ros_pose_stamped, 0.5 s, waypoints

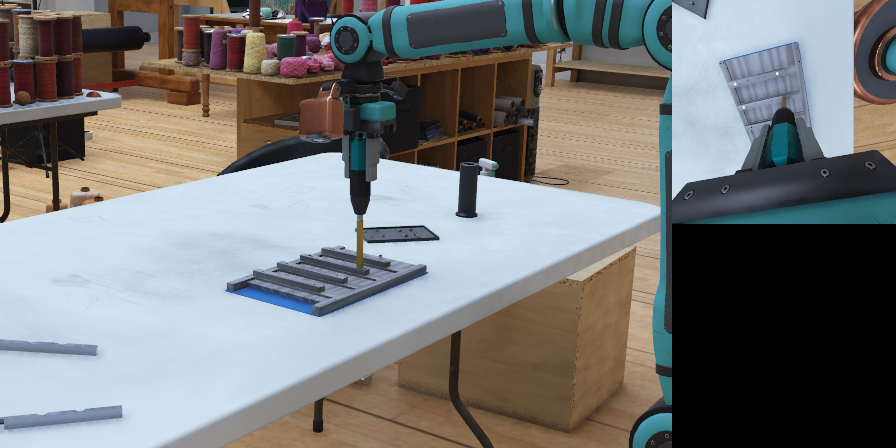R 657 -21 193, -2 0 -100, -100 5 2, 34. Base. Camera -322 1526 572, 54 -81 -25, -83 -56 2
pose: {position: {x: 0.6568, y: -0.0209, z: 0.1926}, orientation: {x: 0.689, y: -0.725, z: -0.007, w: 0.009}}
gripper: {position: 0.0336}
base: {forward: 0.0000, left: 0.0000, turn_left: 0.000}

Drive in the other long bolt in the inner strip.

pose: {position: {x: 0.6570, y: -0.0217, z: 0.1895}, orientation: {x: 0.686, y: -0.728, z: -0.007, w: 0.008}}
gripper: {position: 0.0235}
